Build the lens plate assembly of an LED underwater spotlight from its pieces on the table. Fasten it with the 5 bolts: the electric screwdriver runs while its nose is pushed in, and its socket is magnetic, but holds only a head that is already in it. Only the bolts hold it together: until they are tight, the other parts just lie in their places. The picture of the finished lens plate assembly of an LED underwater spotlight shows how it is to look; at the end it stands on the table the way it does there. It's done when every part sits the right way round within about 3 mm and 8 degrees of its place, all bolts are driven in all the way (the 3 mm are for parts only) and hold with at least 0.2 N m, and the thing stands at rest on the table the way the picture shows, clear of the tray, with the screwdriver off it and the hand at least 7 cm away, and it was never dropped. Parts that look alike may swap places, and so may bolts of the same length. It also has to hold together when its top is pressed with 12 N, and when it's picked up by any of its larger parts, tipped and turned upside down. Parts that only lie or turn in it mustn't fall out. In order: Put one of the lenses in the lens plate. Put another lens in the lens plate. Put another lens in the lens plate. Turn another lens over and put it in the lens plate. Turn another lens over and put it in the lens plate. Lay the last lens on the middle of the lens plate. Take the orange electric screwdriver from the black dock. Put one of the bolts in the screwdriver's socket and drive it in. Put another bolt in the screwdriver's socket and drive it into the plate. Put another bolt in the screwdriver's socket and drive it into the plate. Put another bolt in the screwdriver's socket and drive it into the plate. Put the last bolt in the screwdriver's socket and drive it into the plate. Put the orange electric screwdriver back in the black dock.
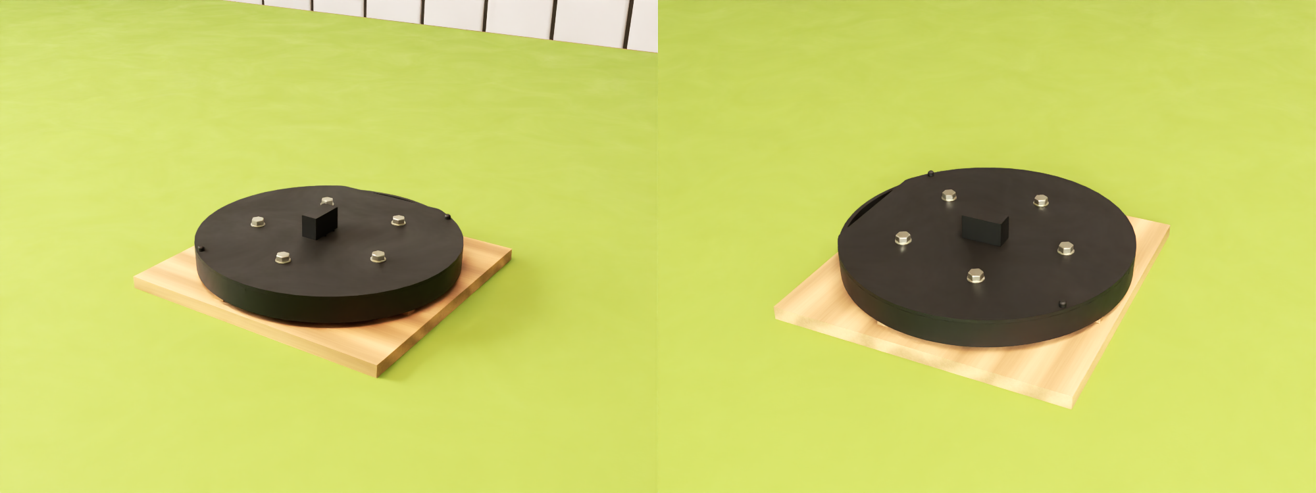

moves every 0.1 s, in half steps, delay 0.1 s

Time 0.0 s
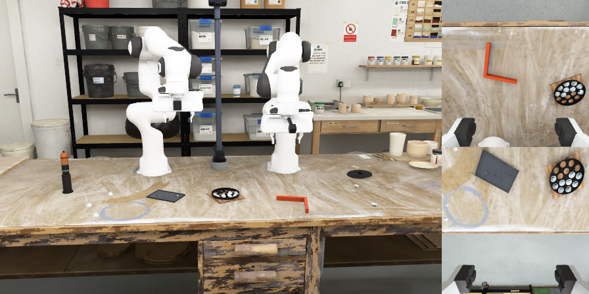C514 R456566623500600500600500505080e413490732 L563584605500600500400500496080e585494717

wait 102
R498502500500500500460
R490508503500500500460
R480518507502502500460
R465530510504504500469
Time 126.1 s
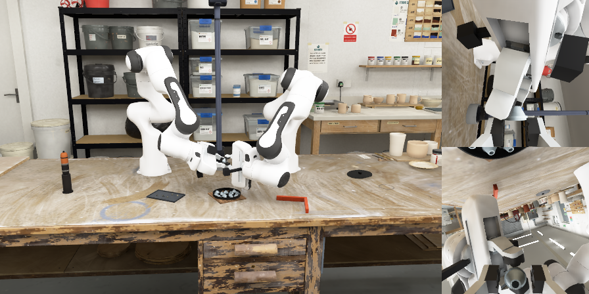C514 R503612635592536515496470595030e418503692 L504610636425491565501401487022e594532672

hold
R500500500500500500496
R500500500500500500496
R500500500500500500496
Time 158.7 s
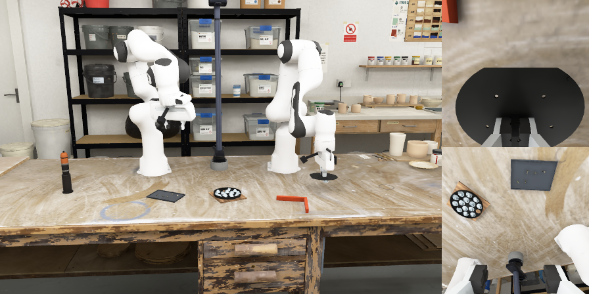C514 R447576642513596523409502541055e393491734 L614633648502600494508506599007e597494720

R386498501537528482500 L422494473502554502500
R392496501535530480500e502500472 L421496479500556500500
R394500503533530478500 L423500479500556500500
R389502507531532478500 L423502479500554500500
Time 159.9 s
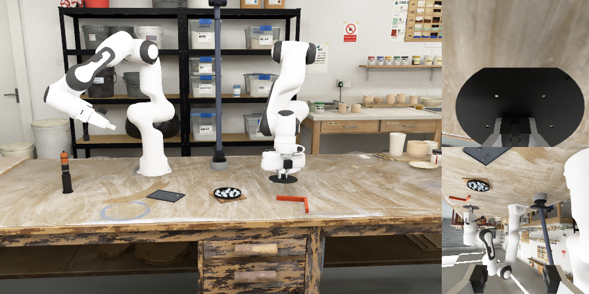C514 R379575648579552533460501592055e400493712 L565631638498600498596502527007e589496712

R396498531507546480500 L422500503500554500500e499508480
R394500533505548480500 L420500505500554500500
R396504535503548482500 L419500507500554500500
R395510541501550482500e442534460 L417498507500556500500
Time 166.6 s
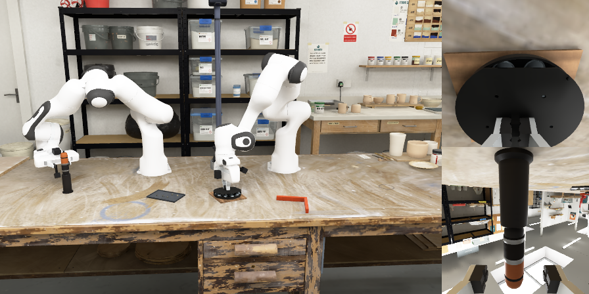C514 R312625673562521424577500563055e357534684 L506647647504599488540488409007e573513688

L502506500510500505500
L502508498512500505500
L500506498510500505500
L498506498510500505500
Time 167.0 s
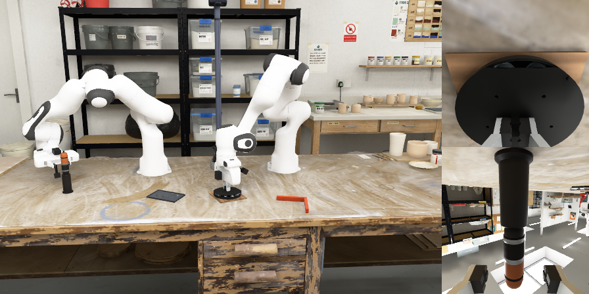C514 R312625673562521424577500563055e357534684 L506648647501600495541495409007e576515686

L498504498
L498504498
L498502498500500500500
L500502496
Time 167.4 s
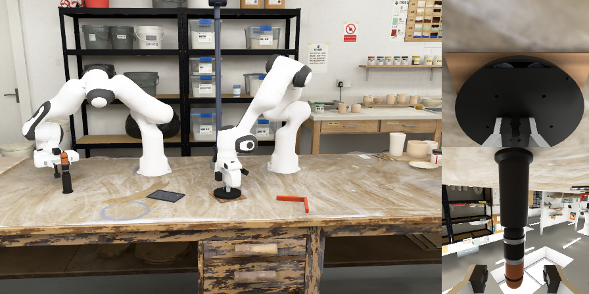C514 R312625673562521424577500563055e357534684 L506649647499600499540500409007e578516684

hold
hold
hold
hold
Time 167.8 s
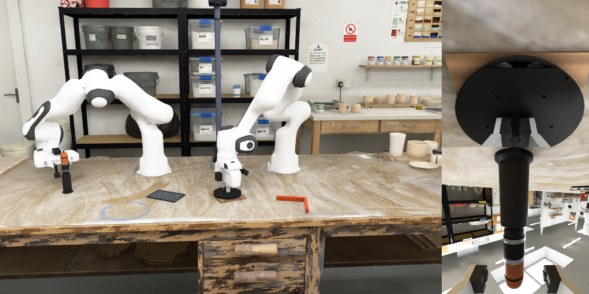C514 R312625673562521424577500563055e357534684 L506649646499600499540500408007e578516684

hold
hold
hold
hold
hold
hold
L500502500500498500500
hold
hold
L500502498500498500500
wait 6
L500502500500500500515
L500502500500500500513
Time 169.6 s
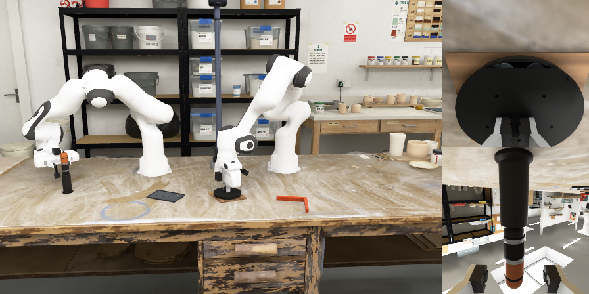C514 R312625673562521424577500563055e357534684 L506649646499600500541500409007e578516684

hold
hold
hold
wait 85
R504500494
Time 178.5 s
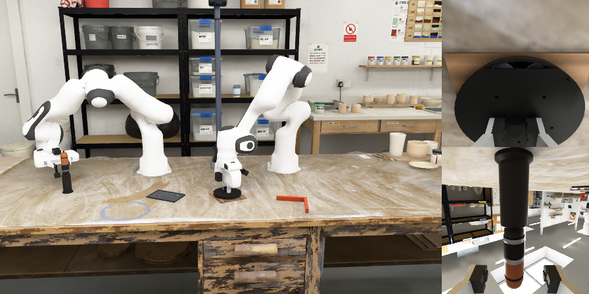C514 R312625673562521424577500563055e357534684 L506649646499600500541500409020e578517684

R511500485
R518500475e519494485
R522500469
R524500469
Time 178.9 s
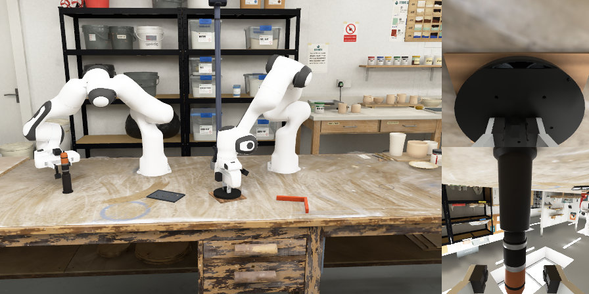C514 R314625669562521424577500563055e359533683 L506649646499600500541500409020e578517684

R522498471
R520500473
R518502475
R515500481
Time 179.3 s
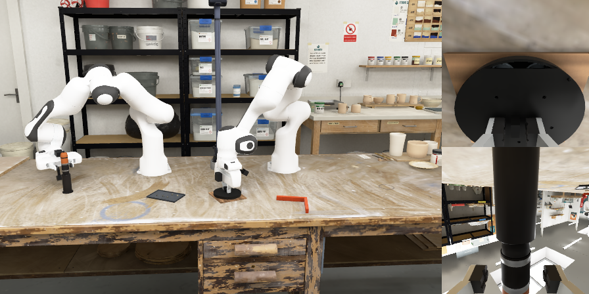C514 R319625663562521424577500563055e363531681 L506649646499600500541500409020e578517684

R511500489
R507500492
R504500494
hold
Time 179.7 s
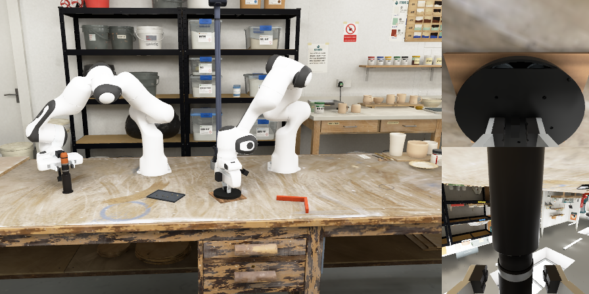C514 R321625661562521424577500563055e365529680 L506649646499600500541500409020e578517684

R500500500
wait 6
R500500500500500500460
R500500500500500500460
R500500500500500500460
R500500500500500500460
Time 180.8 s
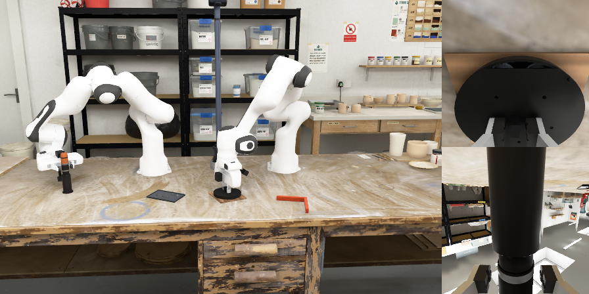C514 R321625661562521424577500563041e366529680 L506649646499600500541500409020e578517684

R500500500500500500466
R500500498
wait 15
R500492500 L500494500
R500482500 L502484500
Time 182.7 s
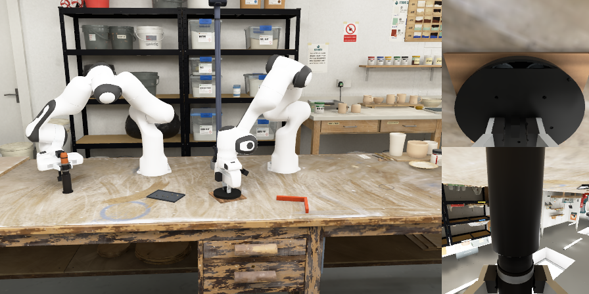C514 R321625661562521424577500563032e366529680 L506649646499600500541500409020e578517684

R500466500e516480505 L502464500
R502452502 L502446500500498500535
R500432502 L500436496500486500500
R498414498e532446526 L498438496500470500500
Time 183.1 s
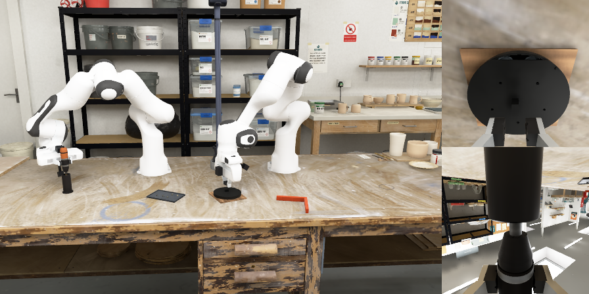C514 R321618661562521424578500563032e368525681 L507641646499600499542500409022e580512688

R500410496 L496448496500458500500
R506418496500496500500 L494460498500450500500
R520440493498490500500 L494470500502446500500
R545464487498482500500e532478508 L494474500500446500500
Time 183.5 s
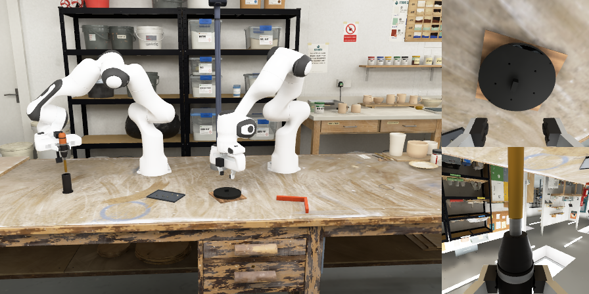C514 R322601660563522425577500564032e375514688 L506631646499600499569500427055e580506695

R570484478500472500500 L494474498500446498500
R588492472500466500500 L492470499500446500500
R598500470500462500500e540488495 L494470498500446500500
R602506471500460500500 L494472500500446500500
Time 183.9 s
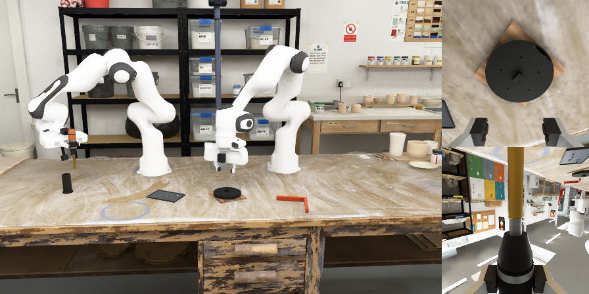C514 R337597656576521439562501578032e383509689 L504625646499600499592500460055e578503700

R604504471500462500500 L496474498500446500500
R604500473500464500500e544486501 L496474498500446500500
R604502473500464500500 L496472498500446500500
R602504473502466500500 L496472498500446500500
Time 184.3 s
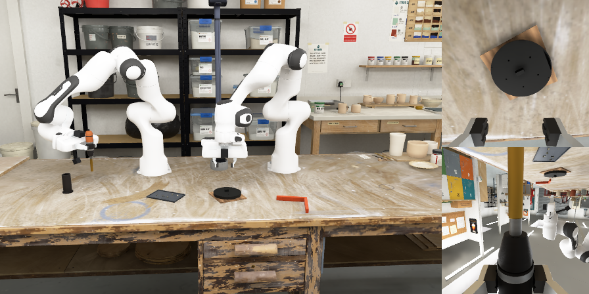C514 R358598650590521461540501592032e392507689 L503620645499600499600501500055e577500706

R602502476500468500500 L494470498500446500500
R601502480500470500500e539486511 L494472500500446498500
R599502480500472500500 L492470501500448498500
R597504480500472500500 L492470499500448500500
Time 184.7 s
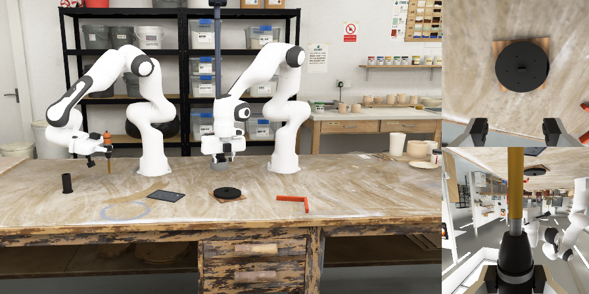C514 R380599645596521483518500598032e400504690 L502614645500600499592500539055e576498710

R597502480500474500500e533492510 L490466497500446500500
R601502481500476500500 L494464496500446500500
R601500483500478500500 L494462496500446500500
R601498484500478500500 L494464496500446500500
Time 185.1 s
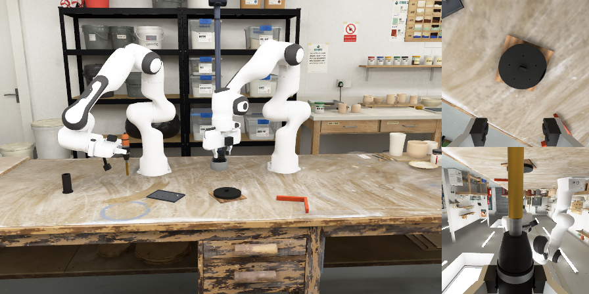C514 R401600641598521501499500600032e407502692 L500607644500600499569500572055e575496715

R603496487500480502500e529490518 L494460496500446500500
R607498487500482502500 L492456495500446500500
R609500491500484500500 L488452497500448500500
R609502493500484500500 L488452497500448500500
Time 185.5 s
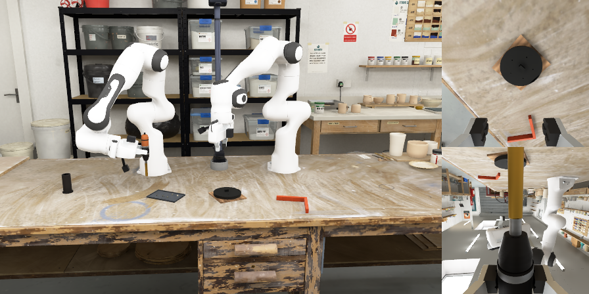C514 R422600638597521515484500599032e413500695 L499598643501600499535500594055e575495719

R607504495498486500500 L490446497500446500500
R605506495500488500500 L490440495500446500500
R602504497500490500500e534502504 L488432495500448500500
R602504497500492500500 L484424493500452500500
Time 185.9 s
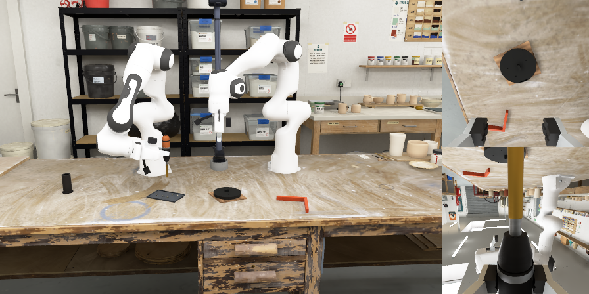C514 R445601637595521525474500597032e418500697 L497586642500600499496501600055e575494723

R602502497498492500500 L482426495500460500500
R602502497498494500500 L482436493500472498500
R594500498500496500500 L481456491500484498500
R582498497500498500500 L475476488502492500500
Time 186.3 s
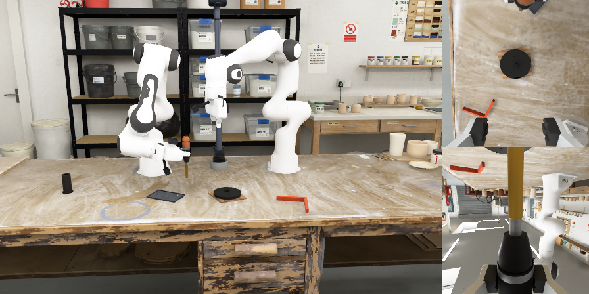C514 R466601637593521531468501595032e425500698 L493572641501600499470501595055e575493726

R560498498 L463496488
R540498499 L451510485500500500500
R518500499 L445516482
L447518483
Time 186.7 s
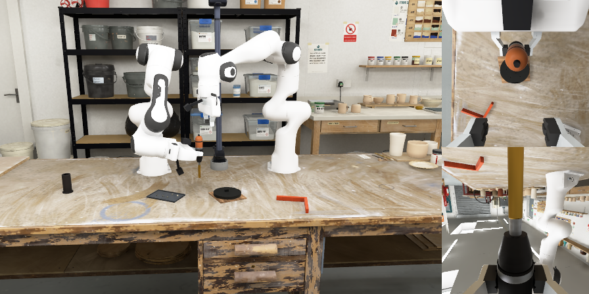C514 R478601636593521532468501595032e429501699 L485571638501600500468500595055e573495719

L457516485
L469514490
L482506495
R500498498
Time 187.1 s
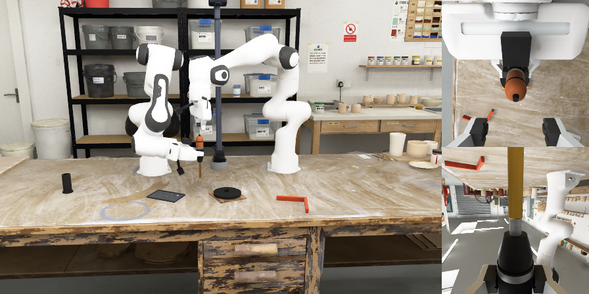C514 R478601637593521531468501595032e429501699 L477574635501600500468501595055e569500710

hold
hold
hold
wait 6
L500506498
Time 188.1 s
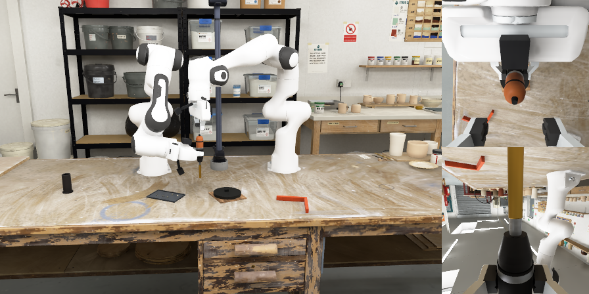C514 R478601636593521531468501595032e429501699 L477574635501600500468501595055e569500710

L498512498
L500526498
L500538498
L500548498
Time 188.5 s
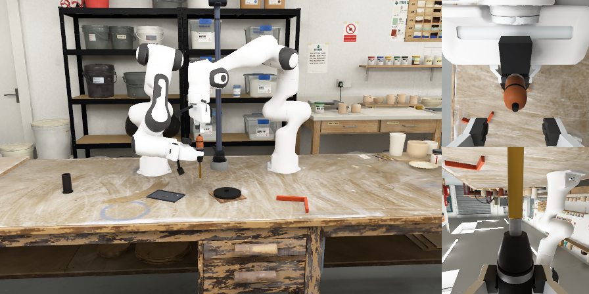C514 R478601636593521531468501595032e429501699 L477578635501600500468501595055e569500709

L500550500
L500544502
L500536500
L500526500
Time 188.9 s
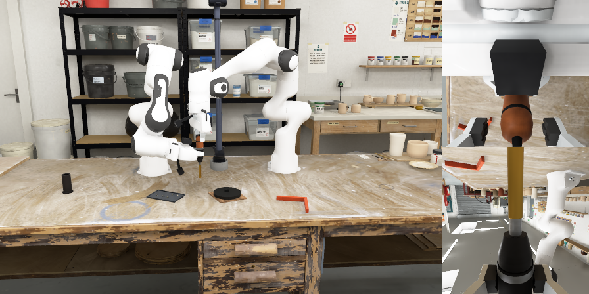C514 R478601636593521531468501595032e429501699 L477588635501600500468501595055e568502706

L500518500
L498508500
L498506500
L500504498
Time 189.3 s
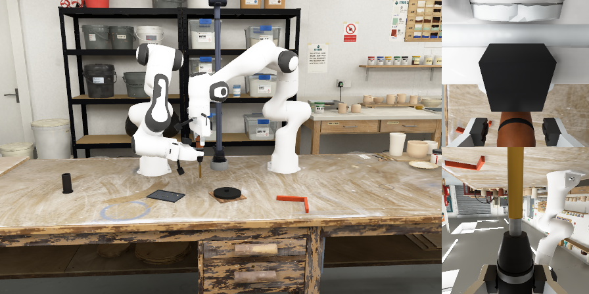C514 R478601636593521531468501595032e429501699 L476591635501600500468501595055e567503704

hold
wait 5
L500500502
hold
L502500502
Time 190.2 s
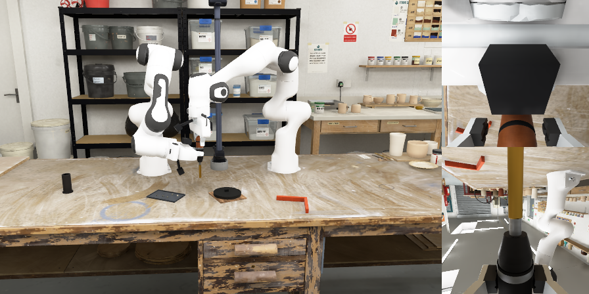C514 R478601636593521531468501595032e429501699 L476591635501600500468501595055e567503704

L502500502
L502500502
hold
hold
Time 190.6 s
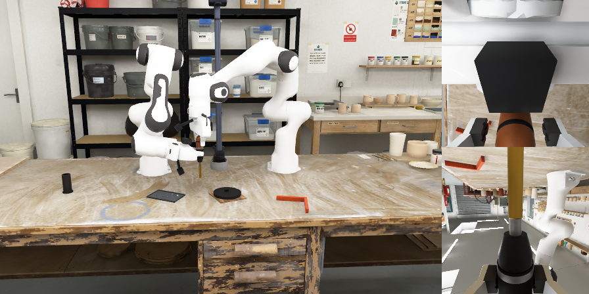C514 R478601636593521531468501595032e429501699 L477591635501600500468501595055e568503705

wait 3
L500500500500500500460
L500500500500500500460
L500500500500500500460
L500500500500500500460
L500500500500500500463
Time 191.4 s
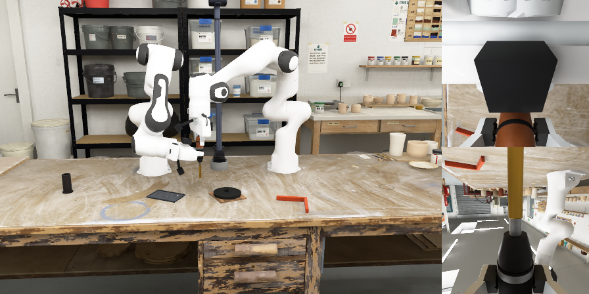C514 R478601636593521531468501595032e429501699 L477591635501600500468501595032e568503705

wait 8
R500500500500500500523
hold
hold
hold
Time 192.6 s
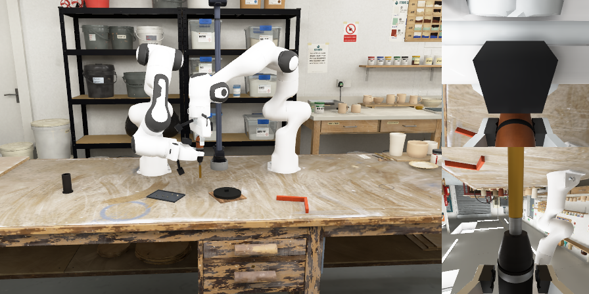C514 R478601636593521531468501595047e429501699 L477592635501600500468501595032e568503705

hold
hold
L500498500
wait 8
R494500498 L506498502
R484502495 L514500505
R465502488e503506490 L528498508
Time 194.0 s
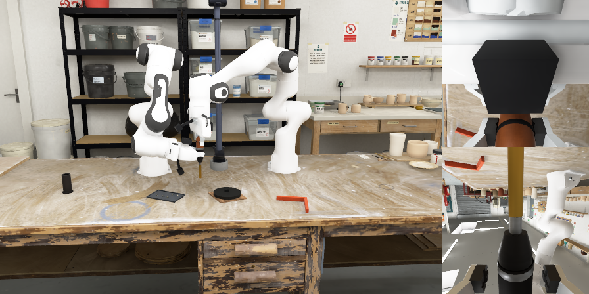C514 R478601636593521531468501595055e429501699 L477592635501600500468501595032e568503705

R447504483500500502460 L543498513
R439506482497502512460 L561496518500498500500
R441512486492506526460 L573500521500496500500
R454518495488512537471 L579500519500494500500
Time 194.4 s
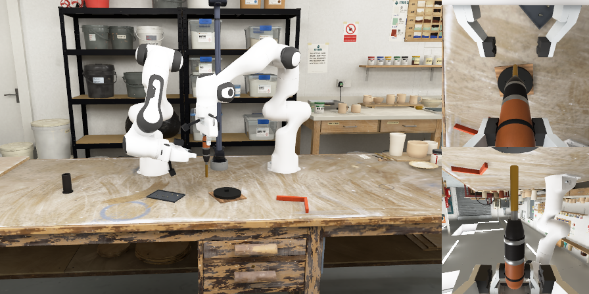C514 R468602633592524530468500595039e428501697 L486592638501600500468501595032e571498711

R468522502487516547500 L581496517502492498500
R476524506489520553500 L581492517500492498500
R478522507488522555500 L581492517500492500500
R477520509491526554500 L581494515500492500500
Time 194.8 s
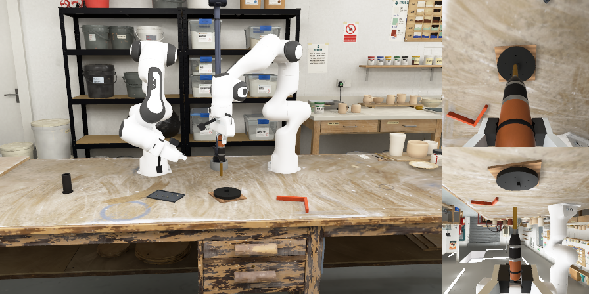C514 R460606633583553518479499598010e419495708 L502592642501600500463501593032e575493724

R477520509493530552500 L581496511500490498500
R475522510497534550500 L573498511500492498500
R473522508499536548500 L565498512502494498500
R475522508501540544500 L549498511502496500500
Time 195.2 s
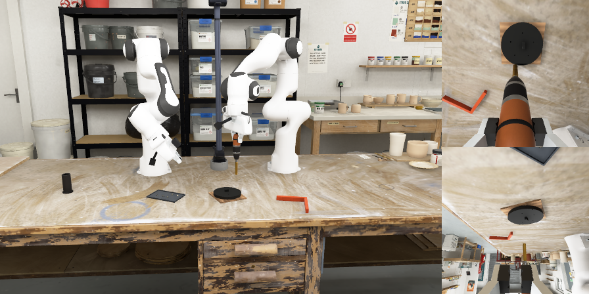C514 R455611635561579501500499600010e409491719 L519591645500600499458501591032e578491737

R475524508503542540500 L536496506500496500500
R475524508508544537500 L520498503
R475522508508546533500
R475520510510548529500
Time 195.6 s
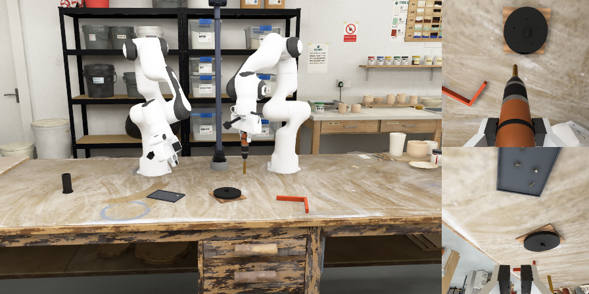C514 R449616636534593490530499595010e409491721 L527591646500600500455500589032e579490743

R475520512512548525500
R477518511513550521500
R479516511513552517500
R479516513513554513500
